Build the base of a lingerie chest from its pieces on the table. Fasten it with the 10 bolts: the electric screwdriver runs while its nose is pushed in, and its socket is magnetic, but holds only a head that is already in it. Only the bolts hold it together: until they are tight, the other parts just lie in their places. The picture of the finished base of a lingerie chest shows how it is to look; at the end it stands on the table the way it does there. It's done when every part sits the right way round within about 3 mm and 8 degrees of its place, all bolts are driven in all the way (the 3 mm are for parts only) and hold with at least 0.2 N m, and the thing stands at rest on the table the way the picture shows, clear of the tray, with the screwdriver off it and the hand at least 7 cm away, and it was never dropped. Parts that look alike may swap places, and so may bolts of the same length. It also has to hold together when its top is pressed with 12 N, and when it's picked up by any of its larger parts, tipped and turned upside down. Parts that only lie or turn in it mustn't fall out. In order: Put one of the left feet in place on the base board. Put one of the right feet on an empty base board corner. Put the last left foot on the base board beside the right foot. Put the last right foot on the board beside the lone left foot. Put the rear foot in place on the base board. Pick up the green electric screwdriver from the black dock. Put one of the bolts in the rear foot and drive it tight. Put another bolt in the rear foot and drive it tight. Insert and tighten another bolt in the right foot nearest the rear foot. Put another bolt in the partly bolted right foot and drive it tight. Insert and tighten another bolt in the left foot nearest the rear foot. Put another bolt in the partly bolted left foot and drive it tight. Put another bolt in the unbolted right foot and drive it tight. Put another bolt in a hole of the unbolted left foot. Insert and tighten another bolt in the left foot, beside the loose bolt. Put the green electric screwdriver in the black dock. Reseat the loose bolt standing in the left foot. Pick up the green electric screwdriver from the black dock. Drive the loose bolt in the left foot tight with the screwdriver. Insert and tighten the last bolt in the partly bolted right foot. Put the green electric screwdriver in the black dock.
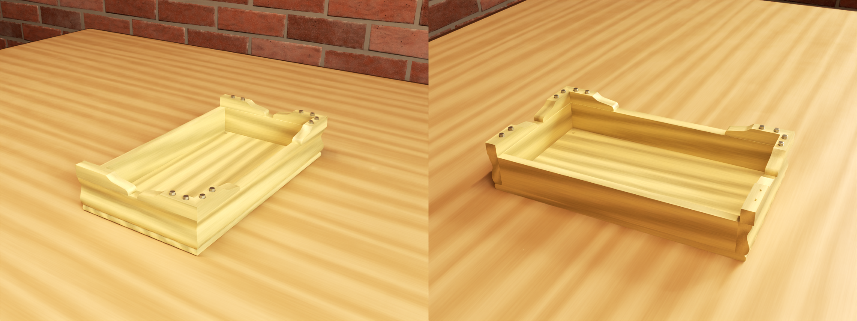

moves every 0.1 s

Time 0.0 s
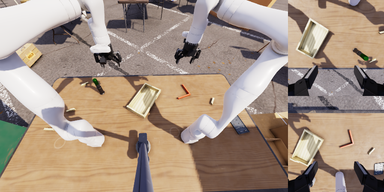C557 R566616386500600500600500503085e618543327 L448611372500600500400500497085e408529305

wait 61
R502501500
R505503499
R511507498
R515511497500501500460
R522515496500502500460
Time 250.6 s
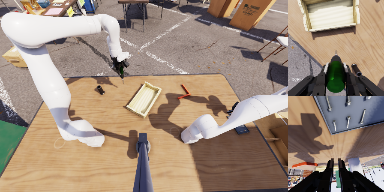C557 R667684324429571493500491400012e666577310 L456639391500600499438500422032e404542335

R532507484508489501500e522526471
R527509486505493500500e519526475
R522509488503496500500
R517509491
R512510495
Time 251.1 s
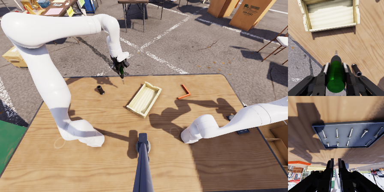C557 R680688317430571491512500401012e675589300 L456639391500600499438500422032e404542335

R506510498500500500500
R503509499
R501507500
R500505500
R500503500
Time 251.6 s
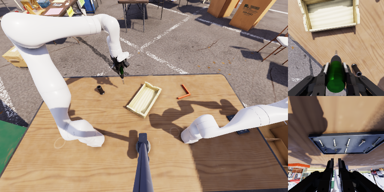C557 R682692316430571492512500401012e677593300 L456639391500600499438500422032e404542335

R500502500
R500501500
R500501500
hold
hold
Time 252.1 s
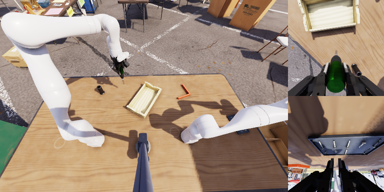C557 R682693316430571491512500401012e677594300 L456639391500600499438500422032e404542335

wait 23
R500501500
R500503500
R500505500500501500500
R499507500
R499507500500501500500
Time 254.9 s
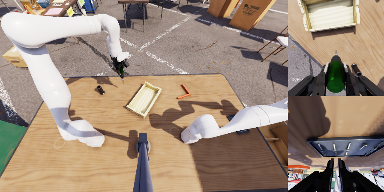C557 R682695316430571492511500401012e677594299 L456639391500600499438500422032e404542335

R500507500500501500500
R500506500500501500500
R500505499500501500500
R500504500500501500500
hold
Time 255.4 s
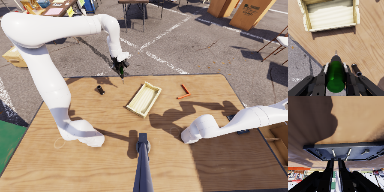C557 R682698316430571493510500400012e678596299 L456639391500600499438500422032e404542335

R500501500
R500501500
R500501500500500500488
hold
hold
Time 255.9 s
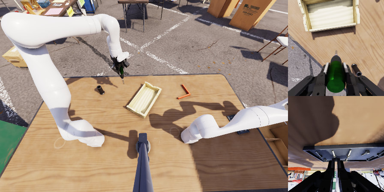C557 R682698316430571493509500400006e678597299 L456639391500600499438500422032e404542335

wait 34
R499499500
R498496500
R495491500
R493485500
R488481503501500499500e491476491
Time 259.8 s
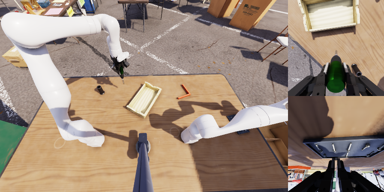C557 R680696316430571493509500400006e677593298 L456639391500600499438500422032e404542335

R482479507502500496500e487467485
R477479512503499492500e479455483
R475481516504498487500e472448481
R474483518506497484500e467447478
R473484519507495482500e464450476
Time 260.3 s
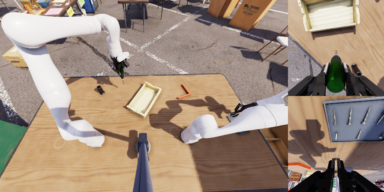C557 R668685323443582496513504401006e665570290 L456639391500600499438500422032e404542335

R472486520508494482500e462454477
R470486524508493483500
R467485525508491484500
R465484527507490487500
R463484528507490490500
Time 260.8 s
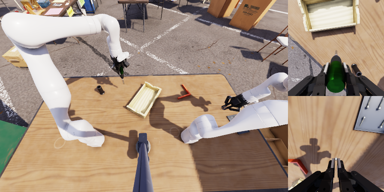C557 R652678335470595501529511405006e644548286 L456639391500600499438500422032e404542335

R462484529506489493500
R461484529506488495500
R461485528506488496500
R460485528506489496500
R460485529505489496500
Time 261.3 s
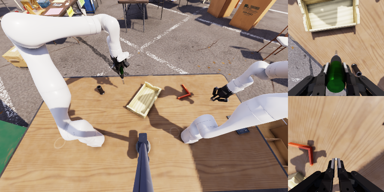C557 R631670350479598507550516415006e629539290 L456639391500600499438500422032e404542335

R460485529505488497500
R460485528505488497500
R458487528505488497500
R456489527505488497500
R455491526505488496500
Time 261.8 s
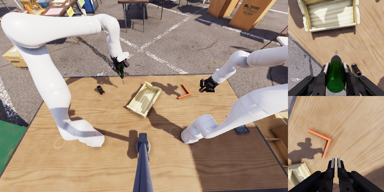C557 R609663365484598510568519429006e618534296 L456639391500600499438500422032e404542335

R455493524505488496500
R454496522505488496500
R454499520505488496500
R452500518504488496500
R453502516504489496500
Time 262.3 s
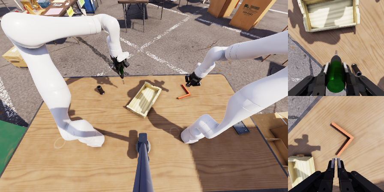C557 R585661377489598515583518447006e610533306 L456639391500600499438500422032e404542335

R452504516505489495500
R452506514505488495500
R451506513504488495500
R451506513505488495500
R451506514506489495500
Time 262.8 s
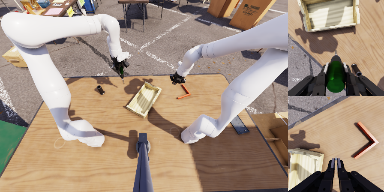C557 R560664384494598521594513468006e599534320 L456639391500600499438500422032e404542335

R452507514507489495500
R453507514509489495500
R459505513510490495500
R465504511511492495500
R470503510512493495500
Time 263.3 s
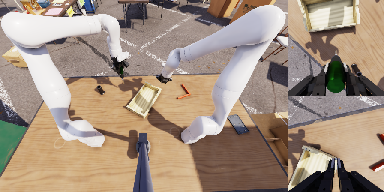C557 R537668392497594535599508487006e581536329 L456639391500600499438500422032e404542335

R475503507511495496500
R480502507511496497500e463500493
R483503506510497497500e461500490
R482502506510497497500
R481503507510498496500e461505492
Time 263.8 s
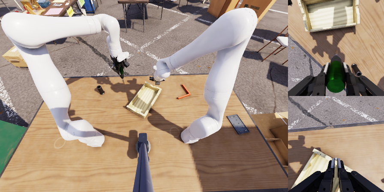C557 R525669395500586551600503496006e562537327 L456639391500600499438500422032e404542335

R480505506510498496500e457507492
R479506506510498497500e458509493
R479507507509499498500
R480509507507500498500
R484511506
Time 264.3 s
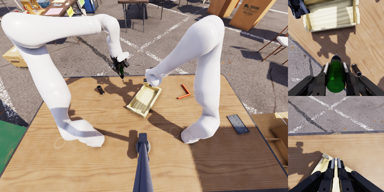C557 R513673398502578563600499499006e543542326 L456639391500600499438500422032e404542335

R489512505
R495511503
R498509501
R500506501
R501505500
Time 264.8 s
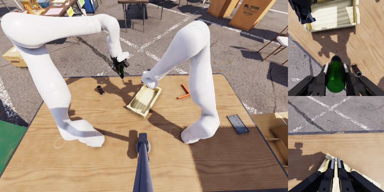C557 R510678399503577564600498498006e537546330 L456639391500600499438500422032e404542335

R501504500
hold
R500501500
R500501500
hold
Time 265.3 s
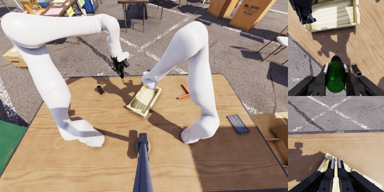C557 R510679399502577564600498498006e537547331 L456639391500600499438500422032e404542335

hold
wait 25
R500501499
R500502499
R500503499
hold
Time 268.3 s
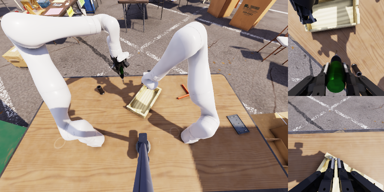C557 R510680399503577564600498498006e536547331 L456639391500600499438500422032e404542335

R500501499
R500501499
R500502500
hold
R500502501
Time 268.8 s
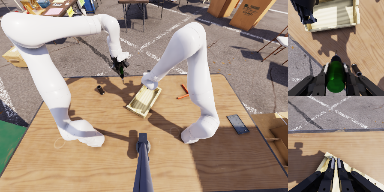C557 R510681399503577564600498498006e536548331 L456639391500600499438500422032e404542335

hold
R500501500
R500501500
hold
R500502500
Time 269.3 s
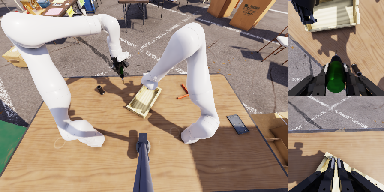C557 R510682399503577564600498498006e535548332 L456639391500600499438500422032e404542335

hold
R500501500
hold
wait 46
R500501500
R500503500
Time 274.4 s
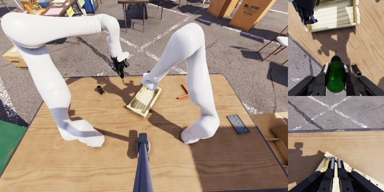C557 R510682399502577564600498498006e535548332 L456639391500600499438500422032e404542335

hold
R500502500500500500514
R500501500500500500506
hold
hold
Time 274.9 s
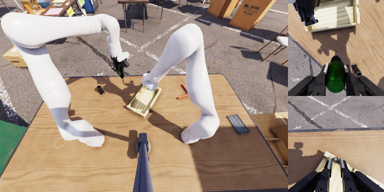C557 R510683399503577564600498498019e534549333 L456639391500600499438500422032e404542335

hold
hold
hold
R500497499 L503499500
R500494498 L506499501
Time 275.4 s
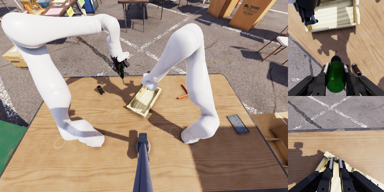C557 R510682399503577564600498498012e534549332 L457639391500600499438500422032e404542335

R501487495 L512499502
R503483493 L517498504
R511479491497501501500 L525498505
R521480490494501502500 L530497506
R525484492493502502500 L530498505
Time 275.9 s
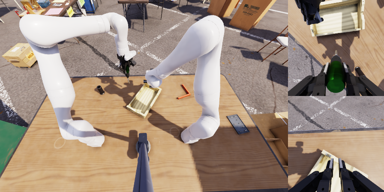C557 R516673395502580560600500497012e544541326 L468639393500600499438499422032e411545340

R522492493491502503500e535487498 L526497505
R519494494491502503500e538491505 L523498505
R521494495491502503500 L522498505
R519495495490502503500e538494506 L523498505
R521497496490504503500e538497508 L524498505
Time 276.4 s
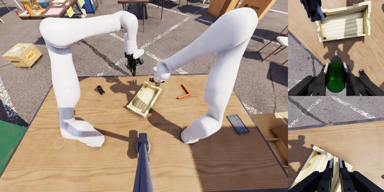C557 R526670391499588547600504493012e562536326 L481638396500600499438499422032e420549346

R520497496490504504500 L524498506
R520497495490504504500e537500508 L524498506
R525496495490505504500 L527498507
R532496494489507505500 L534497508
R539496493489509505500 L538498508
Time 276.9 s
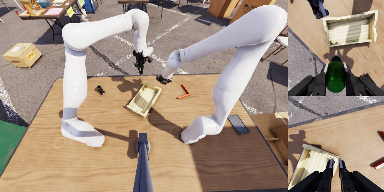C557 R540668388496595531598510482012e582535327 L496637399500600499438499422032e432555351

R545494491490510505500 L538502507
R548493491491511506500 L534506506
R550494490493512506500 L526512505
R550494490494512506500 L517516505
R551494489494512505500 L509517503
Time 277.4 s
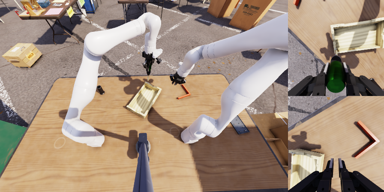C557 R565664383492598520591516461012e599533317 L510643402500600499438499422032e447565356

R550494490495512505500 L503514501
R550494489495512505500 L500510500
R551495488495512506500 L499507500
R550497487495512506500e528504480 L499504500
R550500485495512505500 L499503500
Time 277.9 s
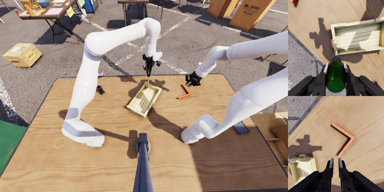C557 R591661376486598515579520442012e612534305 L510647402500600499438500422032e446566357

R549501484495512504500 L500502500
R549503482495512505500
R547506479495512505500 L500500500
R547508478495512504500 L500500500
R544510477494512504500
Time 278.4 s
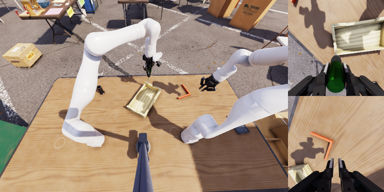C557 R616664366480598510562520424012e623537297 L510648402500600499438500422032e446566357

R543511476494512504500
R542513474494511504500
R541514473494511504500
R541514474495512504500
R540514474494512504500
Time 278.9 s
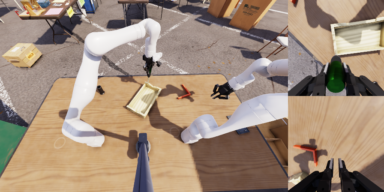C557 R638670352474596505543517411012e635543292 L510648402500600499438500422032e446566357

R540514473494511505500
R539514474494511506500
R539514474493511508500
R537514476493510511500
R535513477492509514500
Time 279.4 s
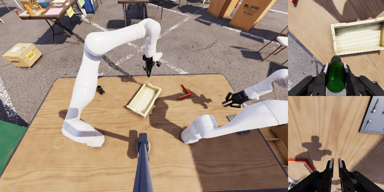C557 R658677339460591501522511403012e651554288 L510648402500600499438500422032e446566357

R531513480492508517500
R527511483493506518500
R525511484493504518500
R523510486493503517500
R521512486494502516500
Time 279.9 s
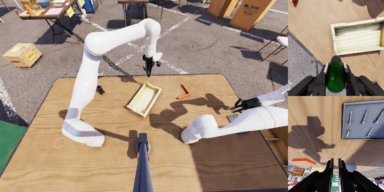C557 R671682330436576496511504401012e671580290 L510648402500600499438500422032e446566357

R520513487495502514500
R519513488496501510500
R516513491497500506500
R512512494499499503500
R507512497
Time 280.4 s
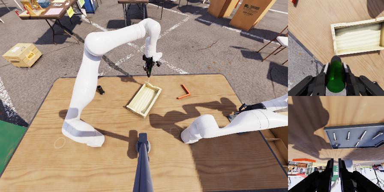C557 R680688324424565494508500400012e680602294 L510648402500600499438500422032e446566357

R504510499
R502508500
R500506500
R500504501
R500503501
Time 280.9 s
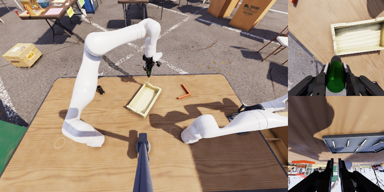C557 R681693323424565493509500400012e681605294 L510648402500600499438500422032e446566357

hold
R500501500
hold
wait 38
R500502500 L500501501
R500504500 L500502501
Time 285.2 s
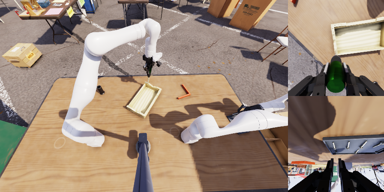C557 R681693323424565493509500400012e681605294 L510649402500600499438500422032e446566357

R500506500 L500503501
R501506500 L501501501
R501506500 L500501501
R500506500 L500502500
R500504500 L500502500
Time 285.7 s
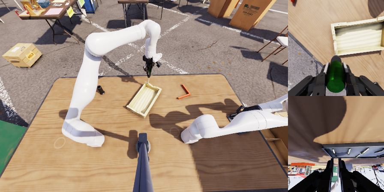C557 R681697323424565493509500400012e682608295 L510650403500600499438500422032e446567357

R500503499500501500500 L500502500
R500501497500504500500 L500502500
R500500495500506500500 L499503500
R500499494500507500500 L499503500
R500500496500506500500 L499504499
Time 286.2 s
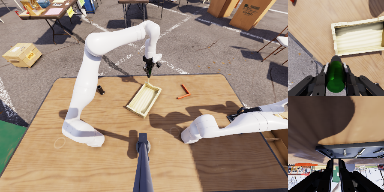C557 R681697322424565499502500400012e682607291 L510651403501600499438500422032e446567358

R500502495500505500500
R499501497500504500500 L500505499
L501505499
R501500500500501500500 L501506500
R501500501 L501506500
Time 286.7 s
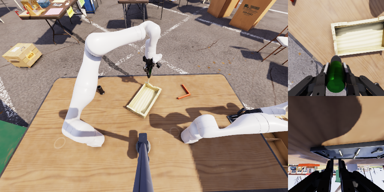C557 R681697321424565503496500400012e682606287 L511651403500600500438500422032e446566357

R500500502 L501506501
L500506501
hold
L499506500
L498505500
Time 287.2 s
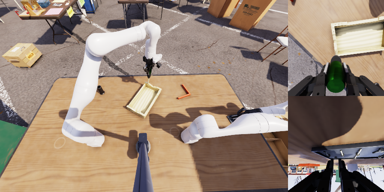C557 R681697321424564503496500400012e682607288 L510652403500600499438499422032e447567358

L499506499
hold
hold
hold
L500506500
